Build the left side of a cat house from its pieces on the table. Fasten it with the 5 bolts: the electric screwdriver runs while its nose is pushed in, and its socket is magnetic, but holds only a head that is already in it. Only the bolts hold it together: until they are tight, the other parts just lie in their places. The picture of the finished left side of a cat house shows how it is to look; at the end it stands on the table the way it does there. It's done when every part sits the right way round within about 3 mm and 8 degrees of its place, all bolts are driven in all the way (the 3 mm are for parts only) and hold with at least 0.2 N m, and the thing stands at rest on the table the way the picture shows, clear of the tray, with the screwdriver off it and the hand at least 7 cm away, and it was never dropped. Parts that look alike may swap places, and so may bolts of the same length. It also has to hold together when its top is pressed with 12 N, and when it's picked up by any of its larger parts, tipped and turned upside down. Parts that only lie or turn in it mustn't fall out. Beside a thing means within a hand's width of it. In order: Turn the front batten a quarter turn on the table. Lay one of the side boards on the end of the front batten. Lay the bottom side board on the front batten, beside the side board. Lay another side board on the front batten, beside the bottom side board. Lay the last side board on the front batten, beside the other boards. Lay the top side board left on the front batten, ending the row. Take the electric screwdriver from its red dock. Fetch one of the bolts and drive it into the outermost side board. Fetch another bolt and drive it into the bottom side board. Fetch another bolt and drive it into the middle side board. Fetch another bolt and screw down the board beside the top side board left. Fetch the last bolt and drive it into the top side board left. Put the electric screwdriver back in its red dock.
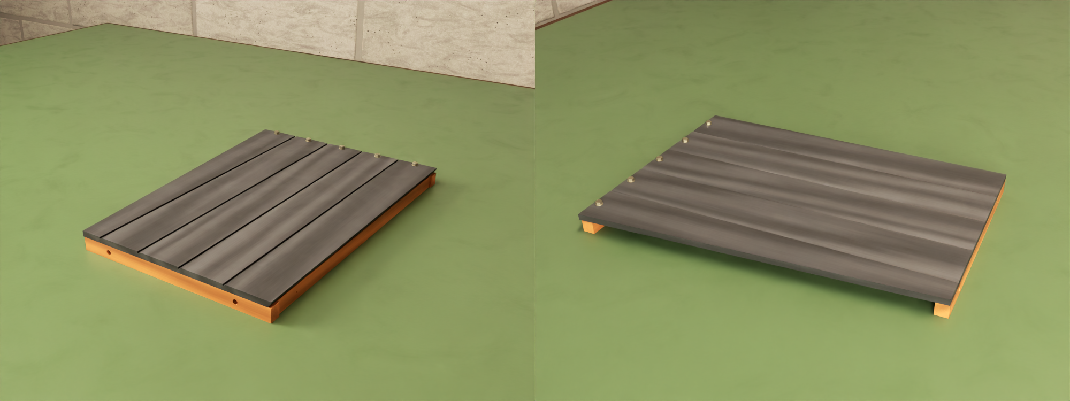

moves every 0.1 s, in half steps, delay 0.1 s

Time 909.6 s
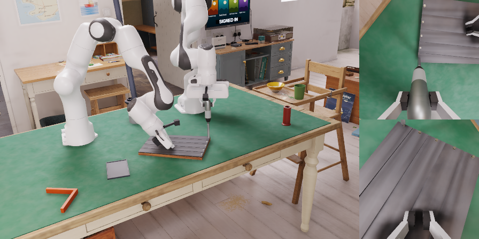C522 R480687639559580511523496403012e412551674 L525646658500600500401500517030e514530756

L500510500
hold
hold
L499510502
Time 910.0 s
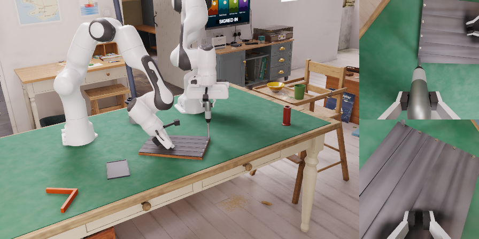C522 R480687639559580511523496403012e412551674 L525647658500600500401500517030e514530756

hold
hold
hold
hold
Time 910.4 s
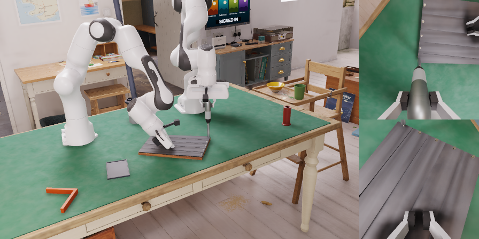C522 R480687639559580511523496403012e412551674 L525647658501600500401501517030e514530756

L499510502
hold
hold
hold
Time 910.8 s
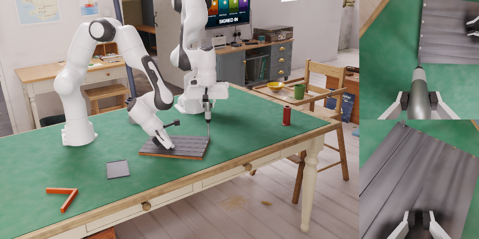C522 R480687639559580511523496403012e412551674 L525647658501600500401501517030e514530756

L500510500
hold
hold
L499510502
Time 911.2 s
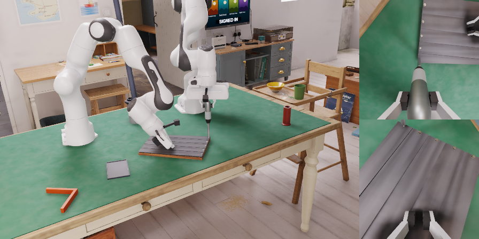C522 R480687639559580511523496403012e412551674 L525648658501600500401501517030e514530755

hold
hold
hold
hold
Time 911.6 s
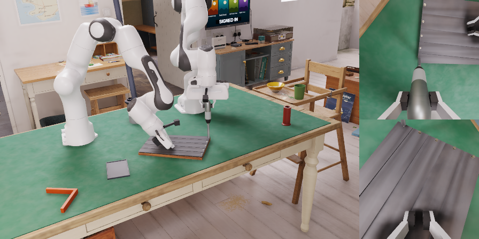C522 R480687639559580511523496403012e412551674 L525648658501600500401501517030e514530755

L500510500
hold
hold
L499510502
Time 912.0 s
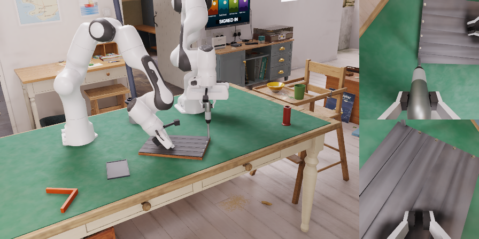C522 R480687639559580511523496403012e412551674 L525648658501600500401501517030e514530755

hold
hold
L499510502
hold
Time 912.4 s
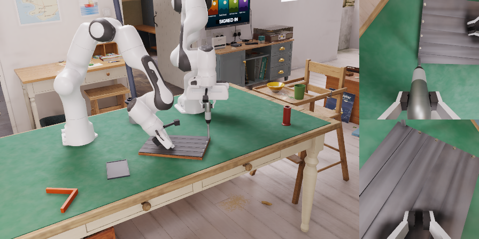C522 R480687639559580511523496403012e412551674 L525648658501600500401501517030e514530755

L499510502
hold
hold
L499510502
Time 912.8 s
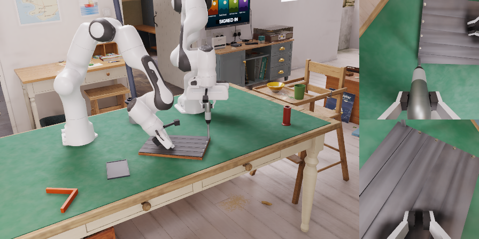C522 R480687639559580511523496403012e412551674 L525648658501600500401501517030e514531755

hold
hold
hold
hold
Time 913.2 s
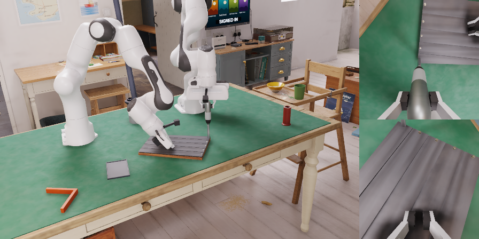C522 R480687639559580511523496403012e412551674 L525648658501600500401501517030e514531755

hold
hold
hold
hold
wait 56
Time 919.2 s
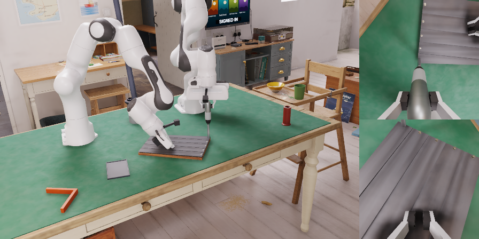C522 R480687639559580511523496403012e412551674 L525648658501600500401501517030e514531755

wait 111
L499508502
L501502503
L500494504
L500488504
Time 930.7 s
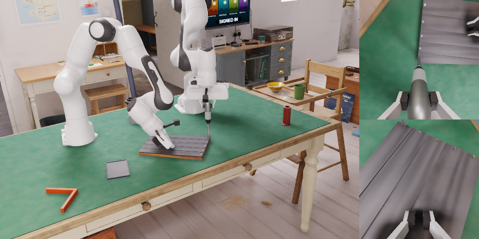C522 R480687639559580511523496403012e412551674 L525648658500600499401501517030e514530755

L499478502
L499458497
L504444497
L516446499500506500500
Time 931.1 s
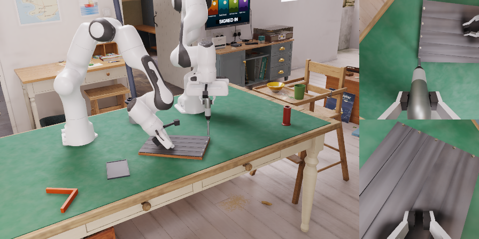C522 R480687639559580511523496403012e412551674 L525642659500600499401501517030e514530759

R502502501 L537452498500514500500
R503492499 L565468494500526500500
R502478496497498501540 L588484492502534501500
R499456493495494502540 L602490491502540501500
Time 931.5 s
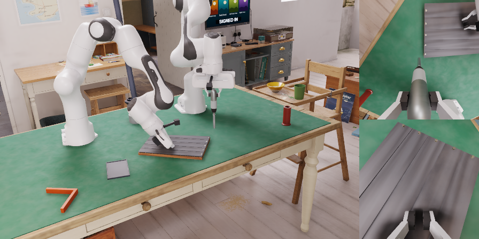C522 R480686639558580511523496403012e412551674 L535634658500600499405501531030e515529764

R496440485490486506540 L605488490500542500500
R492428474484474515540 L605486490498540499500
R489422463480468519535e446460507 L603488490498538499500
R490418462477466520500 L596488489498538499500
